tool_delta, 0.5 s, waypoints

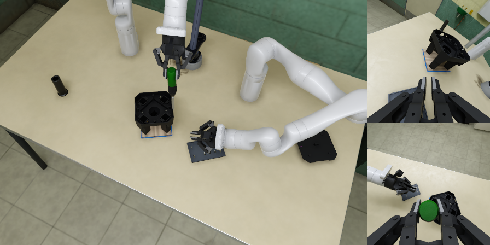R -37 841 714, -7 85 -52, -99 1 15, 31. L 55 1105 611, -78 51 36, 12 -45 89, 10. Camera 1987, 0 85 52, 100 -1 0

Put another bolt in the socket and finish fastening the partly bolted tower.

R427537494495501507469 L482491497528474440500
